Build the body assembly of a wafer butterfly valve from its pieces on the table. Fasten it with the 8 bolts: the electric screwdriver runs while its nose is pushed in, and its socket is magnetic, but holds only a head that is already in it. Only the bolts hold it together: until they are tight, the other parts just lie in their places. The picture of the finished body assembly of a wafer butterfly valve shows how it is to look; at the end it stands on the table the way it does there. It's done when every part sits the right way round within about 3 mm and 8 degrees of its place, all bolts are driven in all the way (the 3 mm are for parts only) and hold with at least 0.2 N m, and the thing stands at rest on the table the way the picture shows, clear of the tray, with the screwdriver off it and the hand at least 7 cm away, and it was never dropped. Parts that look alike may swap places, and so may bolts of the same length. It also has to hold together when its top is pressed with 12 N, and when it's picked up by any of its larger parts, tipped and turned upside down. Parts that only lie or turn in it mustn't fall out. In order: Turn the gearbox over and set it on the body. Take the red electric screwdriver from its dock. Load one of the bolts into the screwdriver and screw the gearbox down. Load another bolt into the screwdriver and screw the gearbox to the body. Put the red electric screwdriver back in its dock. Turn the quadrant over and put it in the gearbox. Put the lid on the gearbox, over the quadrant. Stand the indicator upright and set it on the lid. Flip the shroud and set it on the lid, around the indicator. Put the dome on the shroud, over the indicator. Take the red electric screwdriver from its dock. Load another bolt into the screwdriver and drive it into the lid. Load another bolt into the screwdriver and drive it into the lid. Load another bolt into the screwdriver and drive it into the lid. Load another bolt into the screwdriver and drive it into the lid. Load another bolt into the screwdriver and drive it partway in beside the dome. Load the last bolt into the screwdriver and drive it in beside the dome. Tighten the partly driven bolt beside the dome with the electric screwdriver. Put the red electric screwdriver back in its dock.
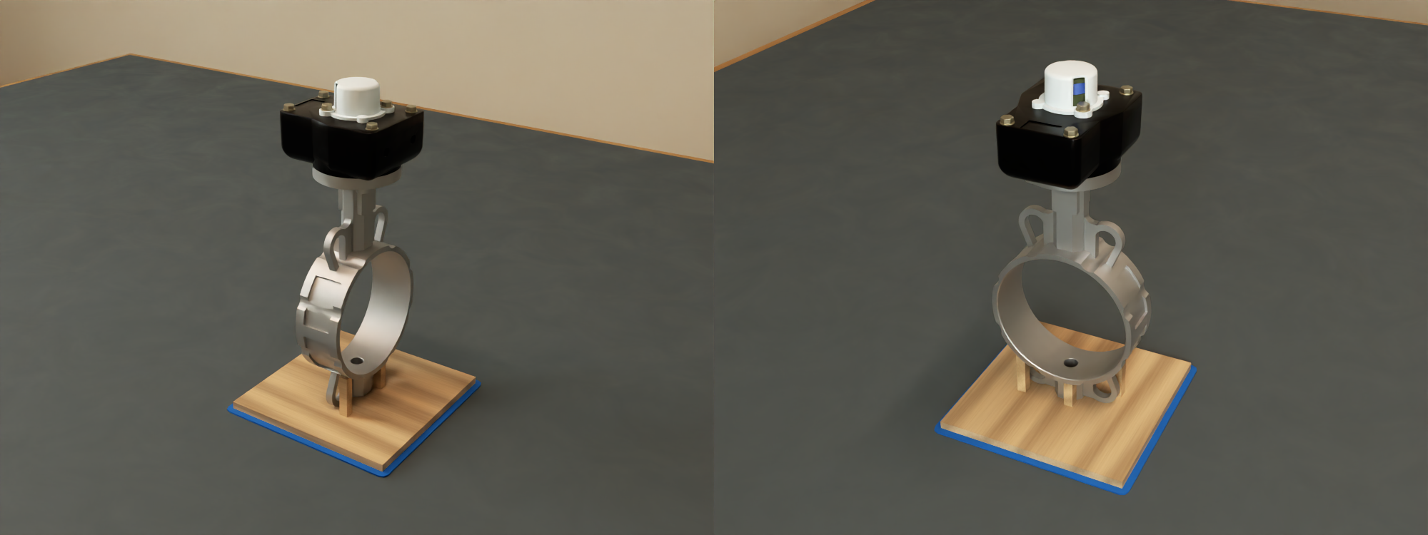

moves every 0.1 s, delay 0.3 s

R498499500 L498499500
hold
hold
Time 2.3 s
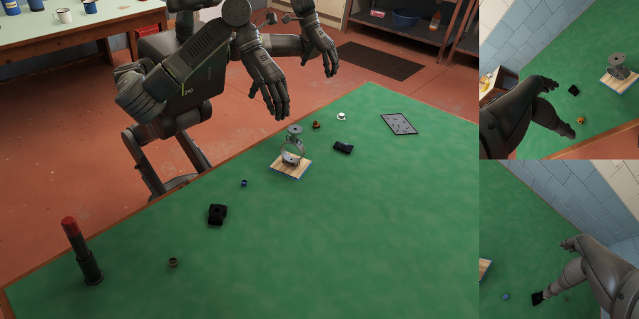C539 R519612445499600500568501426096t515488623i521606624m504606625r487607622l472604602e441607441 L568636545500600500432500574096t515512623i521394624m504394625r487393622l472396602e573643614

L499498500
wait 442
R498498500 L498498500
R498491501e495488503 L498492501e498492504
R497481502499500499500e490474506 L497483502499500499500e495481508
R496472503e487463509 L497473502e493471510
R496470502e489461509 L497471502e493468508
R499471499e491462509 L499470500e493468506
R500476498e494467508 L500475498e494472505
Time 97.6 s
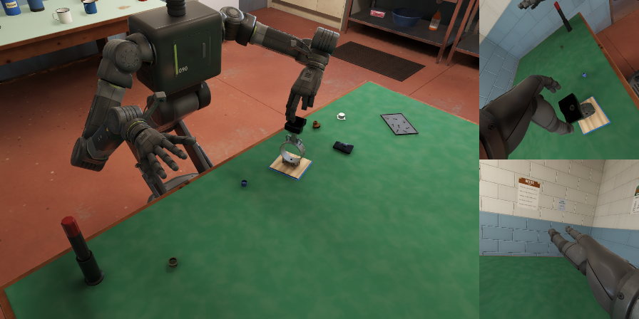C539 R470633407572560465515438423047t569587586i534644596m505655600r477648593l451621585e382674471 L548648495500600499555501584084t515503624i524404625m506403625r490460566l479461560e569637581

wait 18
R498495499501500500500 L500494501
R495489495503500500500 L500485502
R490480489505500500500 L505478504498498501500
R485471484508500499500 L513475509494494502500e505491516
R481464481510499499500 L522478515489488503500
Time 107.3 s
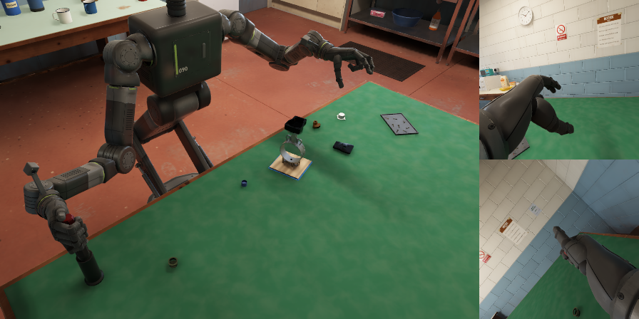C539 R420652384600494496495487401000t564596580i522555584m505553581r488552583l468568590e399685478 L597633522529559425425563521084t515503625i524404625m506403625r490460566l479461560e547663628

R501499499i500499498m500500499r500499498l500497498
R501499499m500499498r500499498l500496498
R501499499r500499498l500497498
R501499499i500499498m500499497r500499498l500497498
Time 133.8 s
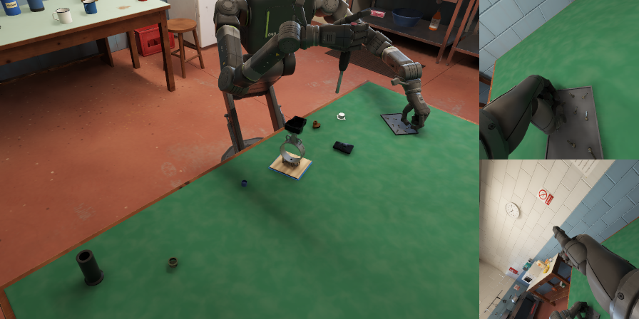C539 R593587516588492546545490411000t565595580i522550578m505546575r488545574l471550576e495651549 L674704551485598489449502586003t517466606i518439608m506457575r490460566l479461560e661658656

hold
hold
Lt500501501
hold
Lt500500501
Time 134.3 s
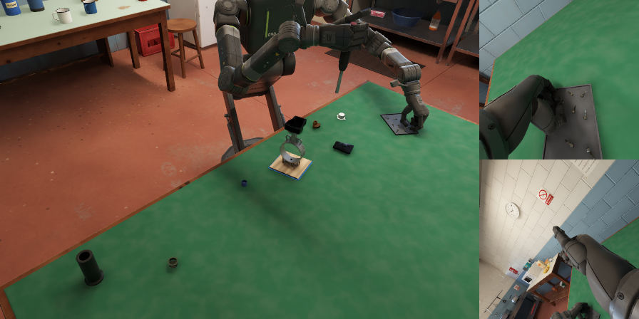C539 R593587516588492546545490411000t565595580i522550578m505546575r488545574l471550576e495651549 L673705551485598489449502586003t517466606i518439608m506457575r490460566l479461560e661659656

Lt500497499i500503499m500500499r500500499l500500499
Lt500496499i500504499m500500497r500500497l500500497
Ll501500497
L499497500m500500497r500500497
Lt500498500m500500497r500500497l501499498
L499497501499501500500i500501500m500500497l500500498
L499500501i500502500m500500497r500500497l500500498
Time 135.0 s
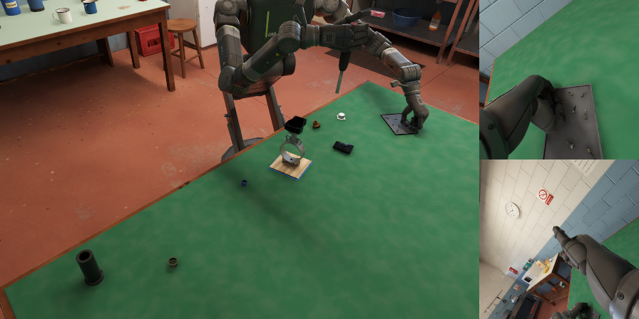C539 R593587516588492546545490411000t565595580i522550578m505546575r488545574l471550576e496651549 L674706551485598489449502586000t518464605i518442607m506457573r490460564l479461558e661659656

Lt500499499i500502499m500500497r500500497l500500498
L499498501t500498499i500502499m500500497r500499498l500499498
L499497501t500498500m500499498r500499498
Li500501500m500499498l500499499
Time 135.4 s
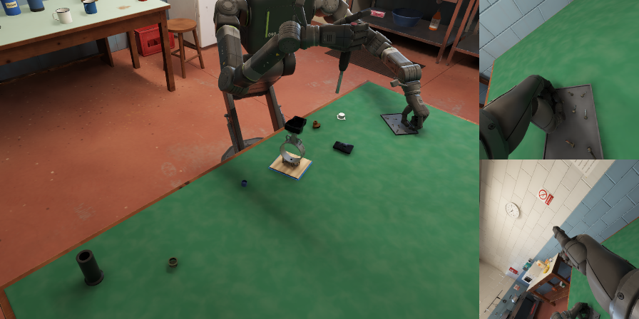C539 R593587516588492546545490411000t565595580i522550578m505546575r488545574l471550576e495651549 L674705551484598489450502587000t518461605i519444607m506457568r490460561l479461555e661659657

Li500501500r499499499l500499499
Lt500499500r499499499
Lr500499500
L498499500501500499500i500501500m500500501
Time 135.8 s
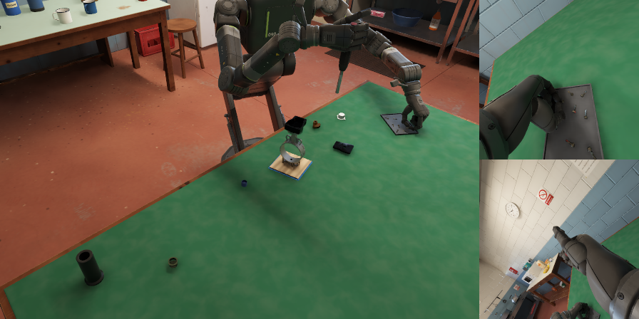C539 R593587516588492546545490411000t565595580i522550578m505546575r488545574l471550576e495651549 L674705552484598489450502587000t518460604i519445606m506456565r490459558l479460553e661659657

L497500499t500498500r500499500
Lm500499500
Li500501500
L499500501i500502500m500500499
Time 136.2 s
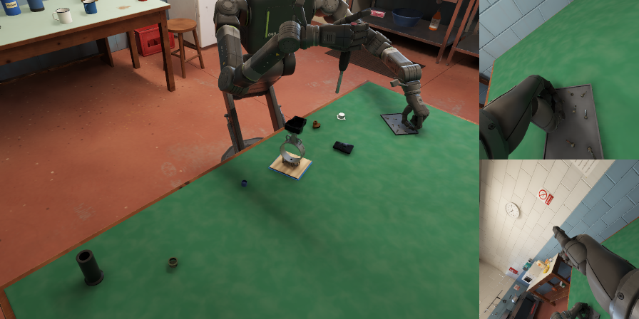C539 R593587516588492546545490411000t565595580i522550578m505546575r488545574l471550576e495651549 L674705552485598489450502587000t518459605i519446606m506456565r490458558l478459552e661659657

hold
hold
hold
hold
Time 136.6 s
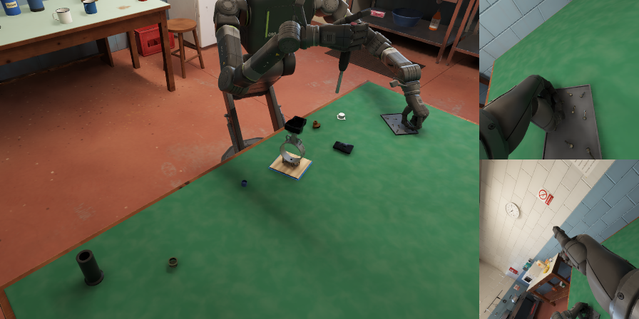C539 R593587516588492546545490411000t565595580i522550578m505546575r488545574l471550576e495651549 L673705551485598489450502587000t518459605i519446606m506455565r490458558l479459552e661659656

hold
hold
L499497501
L499492501m500500501
L499488501m500500502r500500501l500500501
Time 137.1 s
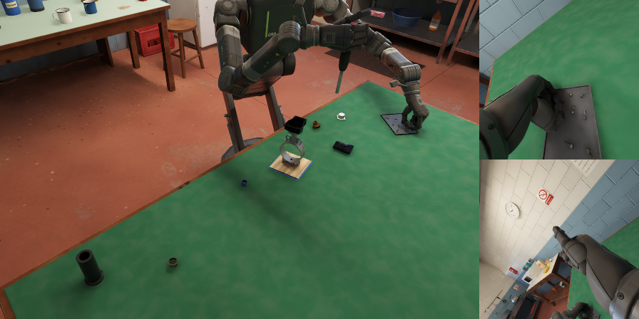C539 R593587516588492546545490411000t565595580i522550578m505546575r488545574l471550576e495651549 L673705551485598489450502587000t518459606i519447606m506456564r490458558l479459552e661659656

L499486501i500501500l500501501
L499489501t500499500m500500502r500501502l500501502
L499501501
hold
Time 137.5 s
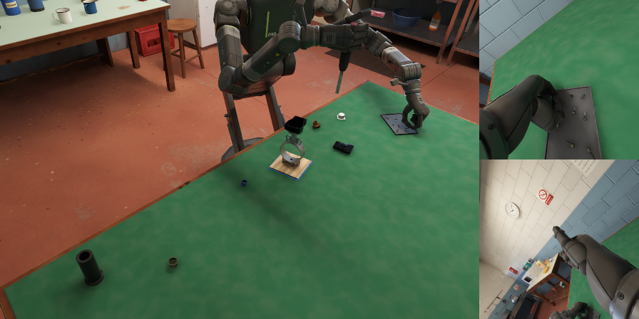C539 R593587516588492546545490411000t565595580i522550578m505546575r488545574l471550576e495651549 L673703551485598489450502587000t518459605i519447607m506456565r490458558l478459552e661658656

Lm500500501
L499498500
hold
hold
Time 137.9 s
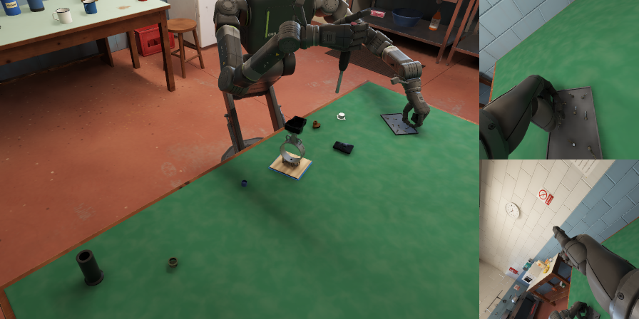C539 R593587516588492546545490411000t565595580i522550578m505546575r488545574l471550576e495651549 L673702551485598490450502587000t518459606i519446607m506456567r490459560l478460554e661658656

L500496501t500501500i500499500m500500502r500500501l501500501
L501492502t500504500i499496500r500500503l500500502
L502490502t500507501i499494501m500500502r500500504
L502491502i499494501m500500502l500500502
Lm500500502r500500502
L500497502t500502500m500500502r500500502l500500502
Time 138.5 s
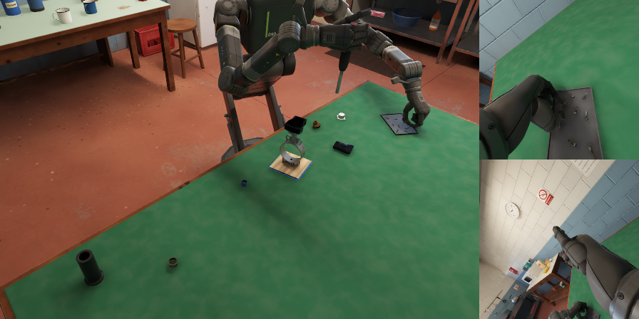C539 R593587516588492546545490411000t565595580i522550578m505546575r488545574l471550576e495651549 L674702552485598489450502587000t518460606i519445607m507456569r490459561l479460555e662658657

Lm500500502
Lm500500502r500501501
Lm500500502r500501501l501501502
hold
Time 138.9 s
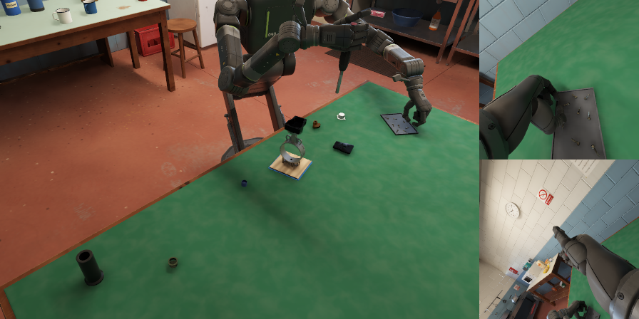C539 R593587516588492546545490411000t565595580i522550578m505546575r488545574l471550576e495651549 L674700552485598489450502587003t518466607i518439608m507456571r490459565l478460558e662657657

Lm500500502
hold
L499498500
L499498500499500500500
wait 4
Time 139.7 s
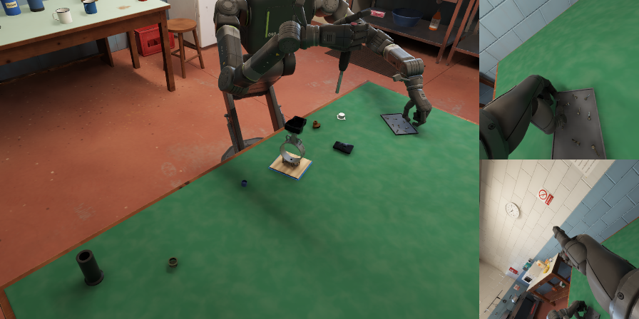C539 R593587516588492546545490411000t565595580i522550578m505546575r488545574l471550576e495651549 L674700552485598489450502587004t518467606i518439608m507456574r490460566l479461560e662657657

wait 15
L498501500500501500500
L496507499500503500500
L494511498500505500500
L495511498500504500500
L497508499
L498505500
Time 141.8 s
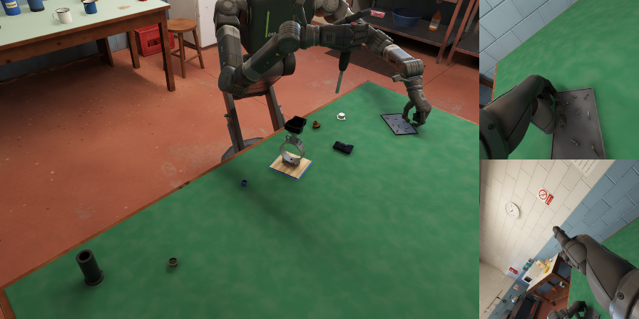C539 R593587516588492546545490411000t565595580i522550578m505546575r488545574l471550576e495651549 L674701552485598489451502587004t518467606i518439608m507456574r490460566l479461560e662657657

L499503501
hold
hold
hold
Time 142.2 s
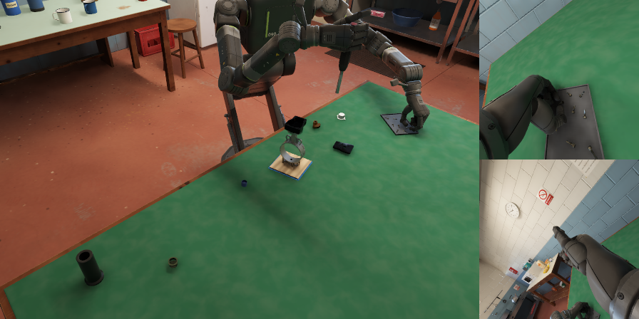C539 R593587516588492546545490411000t565595580i522550578m505546575r488545574l471550576e495651549 L673705551484598490455502589004t518467606i518439608m507456574r490460566l479461560e661659656

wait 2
Li500501499
Lt500498499i501503498m500500499r500500499l500500499
Lt500496498i501504498m500500497r500500497l500500497
Lt500497499
Lm500500497r500500497l501500497
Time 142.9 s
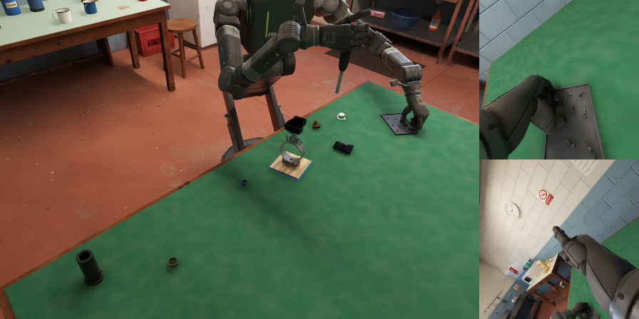C539 R593587516588492546545490411000t565595580i522550578m505546575r488545574l471550576e495651549 L673705551484598490455502589004t518467606i518439608m507456574r490460566l479461560e661659656

Lt500499500i500501500m500500497r500500497l501499498
Lt500499500i500501500m500500497r500500497l501499498
Lt500499500i500502500m500500497r500500497l500500498
Lt500498500m500500497r500500497l500500498
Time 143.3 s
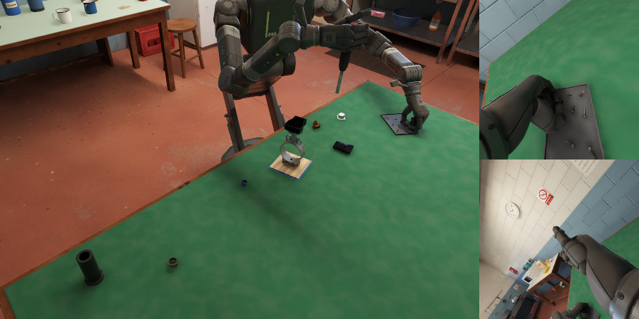C539 R593587516588492546545490411000t565595580i522550578m505546575r488545574l471550576e495651549 L673706551484598490455502589000t518463605i519443606m507456571r490460563l479461556e661659656

Lt499502502i499498502m499500500r500499500l500500499
Lt500498502i500502502m499500507r500500506l500501506
L499498501t500497502i500503502l500501506
Lm500500505
Lt500496500i501504499
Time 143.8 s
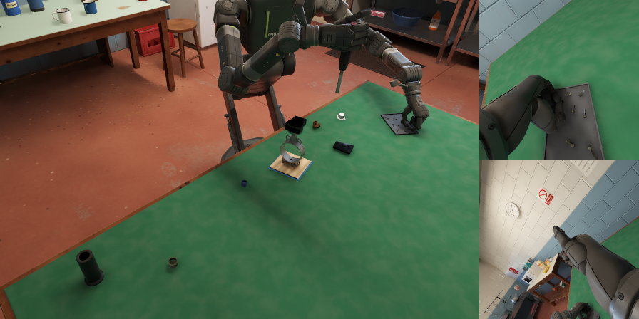C539 R593587516588492546545490411000t565595580i522550578m505546575r488545574l471550576e495651549 L673706551484598490455502589000t518462605i519444607m506456568r490460560l479460554e661659656

Lt500499499
Lt500497498i501504497m500500497r500500498l500500498
Lr500500497l501500497
Li500504498m500500497
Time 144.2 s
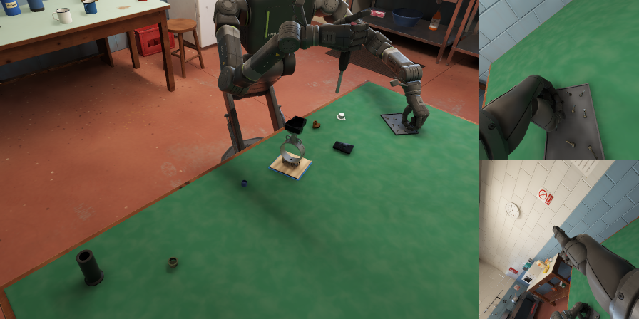C539 R593587516588492546545490411000t565595580i522550578m505546575r488545574l471550576e495651549 L673705551484598489454502589000t518459607i519446609m506457574r490460566l479461559e661659656

Lm500500497r500500497l501499497
Lm500500497r500500497
Lm500500497l500500498
Lm500500497r500499497l500500498
